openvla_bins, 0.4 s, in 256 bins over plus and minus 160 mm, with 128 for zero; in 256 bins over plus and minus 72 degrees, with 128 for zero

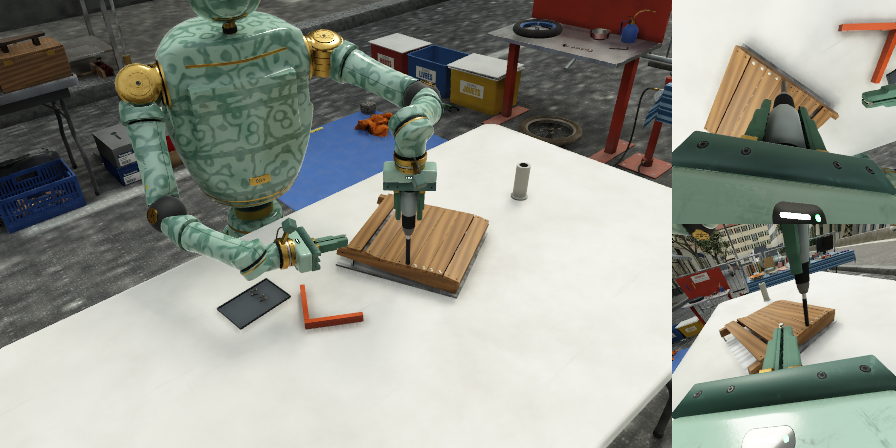R 12 39 1266, 92 -18 36, 40 50 -77, 2. L 162 -23 1237, 6 82 57, -99 -2 13, 36. Base. Camera 893, -6 -82 -57

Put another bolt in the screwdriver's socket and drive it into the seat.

128 128 128 128 128 128 0 128 127 128 128 128 128 61 128 128 128
